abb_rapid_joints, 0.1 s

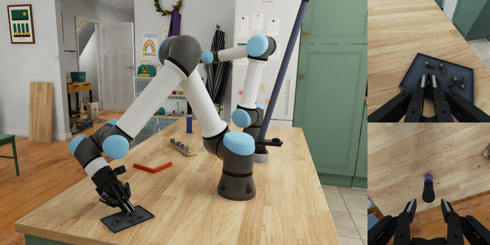R joints -21 -10 110 100 90 -1, 493 -443 275, 1 0 -100, 35 94 0, 50. L joints -39 29 110 104 126 -40, 392 703 28, -73 17 -66, 22 97 0, 11. Camera -58 1540 522, 28 -94 -21, -96 -29 1
T_ROB_R: MoveAbsJ [-21.0,-10.0,109.8,100.0,89.8,-0.7], vmax, fine, tool0;
T_ROB_R: g_MoveTo 50.4;
T_ROB_L: MoveAbsJ [-39.2,28.7,109.5,103.6,126.0,-40.4], vmax, fine, tool0;
T_ROB_L: g_MoveTo 10.5;

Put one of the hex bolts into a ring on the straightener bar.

T_ROB_R: MoveAbsJ [-21.1,-10.0,109.9,100.0,89.6,-0.8], vmax, fine, tool0;
T_ROB_L: MoveAbsJ [-39.2,28.0,109.6,103.1,125.9,-40.5], vmax, fine, tool0;
T_ROB_L: g_MoveTo 0.0;
